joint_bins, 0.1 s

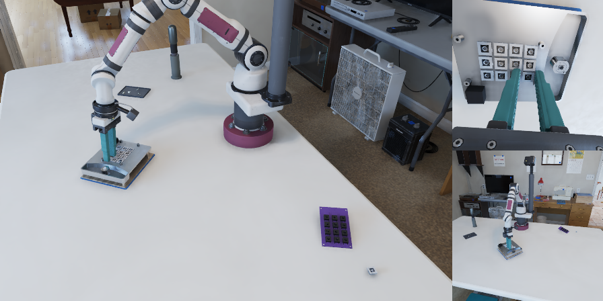R joints -1 44 96 -8 39 30, 461 12 50, 11 2 -99, 65 76 9, 21. Camera 478 984 721, -30 -75 -59, -93 38 0

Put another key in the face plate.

127 123 131 129 130 125 67
